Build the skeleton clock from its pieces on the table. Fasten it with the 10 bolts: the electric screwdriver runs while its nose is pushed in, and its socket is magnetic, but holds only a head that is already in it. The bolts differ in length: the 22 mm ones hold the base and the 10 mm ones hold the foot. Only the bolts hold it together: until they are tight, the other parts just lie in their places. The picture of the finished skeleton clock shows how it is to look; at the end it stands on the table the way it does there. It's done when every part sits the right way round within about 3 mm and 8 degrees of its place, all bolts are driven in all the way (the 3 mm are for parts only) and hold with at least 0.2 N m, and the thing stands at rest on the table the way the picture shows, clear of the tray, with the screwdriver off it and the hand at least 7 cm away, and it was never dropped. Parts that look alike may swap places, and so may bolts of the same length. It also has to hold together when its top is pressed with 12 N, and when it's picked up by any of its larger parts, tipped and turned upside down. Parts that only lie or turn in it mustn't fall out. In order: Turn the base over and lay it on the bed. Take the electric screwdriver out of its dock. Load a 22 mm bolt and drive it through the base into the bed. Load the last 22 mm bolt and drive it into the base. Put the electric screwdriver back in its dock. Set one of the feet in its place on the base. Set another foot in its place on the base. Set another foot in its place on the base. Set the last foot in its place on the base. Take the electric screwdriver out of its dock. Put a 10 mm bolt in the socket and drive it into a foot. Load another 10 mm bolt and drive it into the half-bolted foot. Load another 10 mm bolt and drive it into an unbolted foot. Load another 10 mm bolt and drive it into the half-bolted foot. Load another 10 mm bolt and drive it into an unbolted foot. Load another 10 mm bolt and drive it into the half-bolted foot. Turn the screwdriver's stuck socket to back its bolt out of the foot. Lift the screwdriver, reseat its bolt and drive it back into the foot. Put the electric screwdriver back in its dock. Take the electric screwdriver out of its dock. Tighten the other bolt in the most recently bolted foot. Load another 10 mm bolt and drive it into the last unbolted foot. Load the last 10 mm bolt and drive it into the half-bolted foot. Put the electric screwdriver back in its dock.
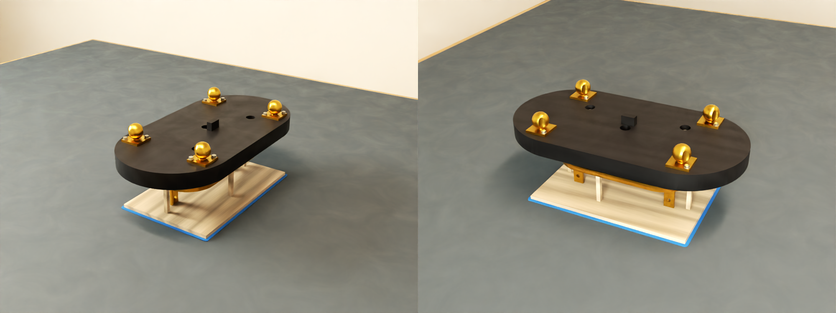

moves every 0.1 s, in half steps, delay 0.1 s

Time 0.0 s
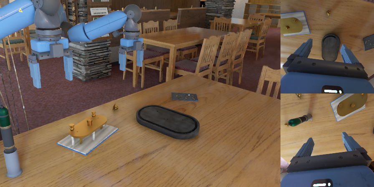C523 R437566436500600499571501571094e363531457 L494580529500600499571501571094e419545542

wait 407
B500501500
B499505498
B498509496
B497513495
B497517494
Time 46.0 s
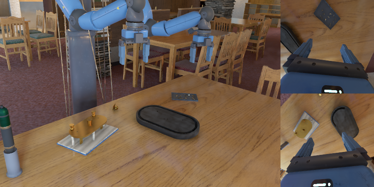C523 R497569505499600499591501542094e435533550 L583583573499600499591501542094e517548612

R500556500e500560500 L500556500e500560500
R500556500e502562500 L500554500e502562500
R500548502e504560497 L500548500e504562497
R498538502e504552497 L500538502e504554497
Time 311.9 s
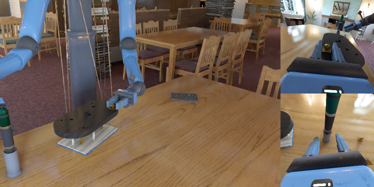C523 R391610432559556442447473420055e375563543 L475610493453498412412503547034e488572612

R486516514484470553500
R486516514486468551500
R486516514489464548500
R484518515491462546500
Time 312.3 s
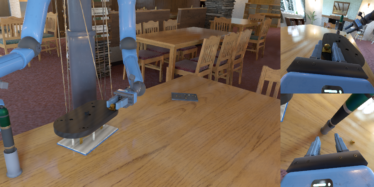C523 R388613436547571448484449416048e377564544 L475610493453498412412503547034e488572612

R484516515493460546496
R484516515497458545500
R484516515497458545500
R484516517496458543500
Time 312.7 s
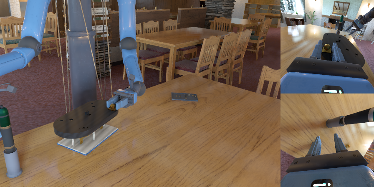C523 R384617439535583457529447420044e378563543 L475610493453498412412503547034e488572612

R484516517498456543500
R484514517502452540500
R484514517506452538497
R484514515507450535500
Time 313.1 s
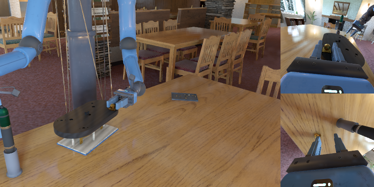C523 R381620442521592467569462438044e379562541 L475610493453498412412503547034e488572612

R484512515507450533495
R484512515509450533506
R484512515509454531500
R486510512508462527500
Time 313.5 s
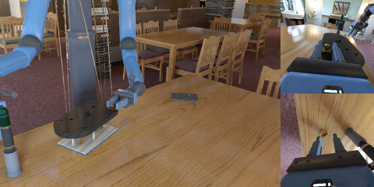C523 R377623445507597478594486468039e381560538 L475610493453498412412503547034e488572612

R489516510505470521500
R492522503504480514500
R496522501503490506503
R498510498
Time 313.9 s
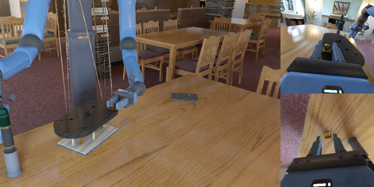C523 R375627447498598482599500488042e382559536 L475610493453498412412503547034e488572612

R500502500498500500496
R500498500
hold
R500498500500500500506
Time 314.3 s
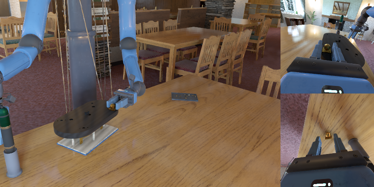C523 R375628446498598482599500488042e382559536 L475610493453498412412503547034e488572612

hold
hold
hold
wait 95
R500508500 L503498508502498500500
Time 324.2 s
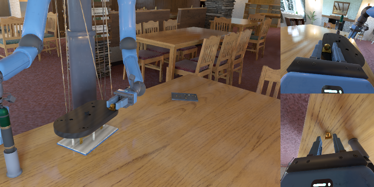C523 R375628446498598482599500488038e382559536 L475610493453498412412503547034e488572612

R500526500 L514492524504498497500
R500540500500502500500 L517488534509500495500
R499540496 L512486528523498490500
R501534494500500500494 L507486517532496487504
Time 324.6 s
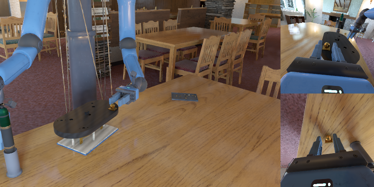C523 R375635446498598482599500488038e382558535 L478609498453505412412503547034e487573619

R499522496 L501486508536496486500
R499514496 L500488502540496486500
R499510496500500500462 L500490500542496483500
L500492500546498481500
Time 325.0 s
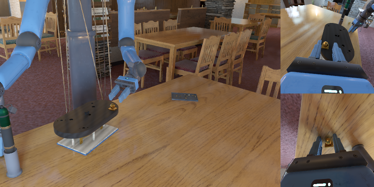C523 R375639445498598482599500488035e382556531 L478605499458534416411499545038e485574625

L498494498551498478500
R500502500 L497496492557498475500
L494496489559500473503
L492494489558502471500
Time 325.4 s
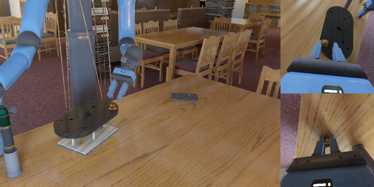C523 R375639445498598482599500488020e382555531 L477604499467570437410497544038e486573616

L492492489558504471500
L492488489558506469496
L494484487554508469497
L498484488546508473500
